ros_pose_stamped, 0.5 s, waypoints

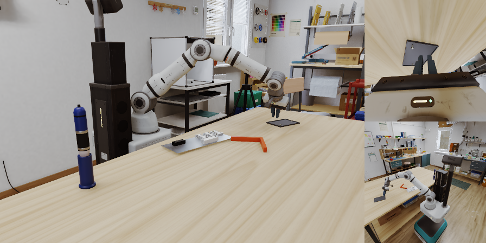R 442 -565 815, 53 15 -84, -10 99 12, 11. Base. Camera -945 -1079 1147, 75 61 -25, 63 -78 0
pose: {position: {x: 0.4418, y: -0.5646, z: 0.8147}, orientation: {x: -0.030, y: 0.958, z: 0.069, w: 0.278}}
gripper: {position: 0.0109}
base: {forward: 0.0000, left: 0.0000, turn_left: 0.000}

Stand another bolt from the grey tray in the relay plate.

pose: {position: {x: 0.5392, y: -0.6050, z: 0.8060}, orientation: {x: -0.110, y: 0.921, z: 0.054, w: 0.370}}
